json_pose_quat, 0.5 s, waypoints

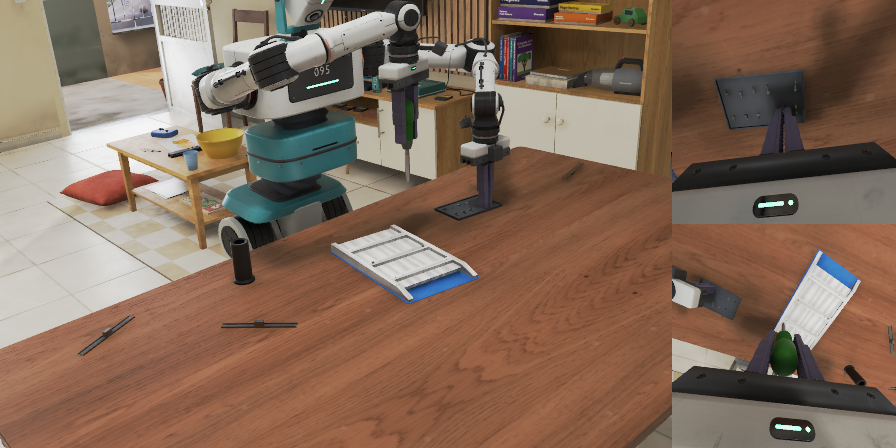R 420 11 261, 0 0 -100, 21 -98 0, 35. L 415 291 15, 1 0 -100, 9 100 0, 4. Base. Camera 1553 -1097 722, -73 57 -39, 64 77 -7
{"right": {"position": [0.420, 0.011, 0.261], "rotation": [0.001, 0.994, 0.106, -0.002], "gripper": 0.035}, "left": {"position": [0.415, 0.291, 0.015], "rotation": [0.002, 0.045, 0.999, 0.002], "gripper": 0.004}, "base": [0.000, 0.000, 0.000]}

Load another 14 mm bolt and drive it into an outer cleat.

{"right": {"position": [0.421, 0.011, 0.262], "gripper": 0.000}, "left": {"position": [0.415, 0.291, 0.014], "rotation": [0.007, 0.045, 0.999, 0.001], "gripper": 0.001}}
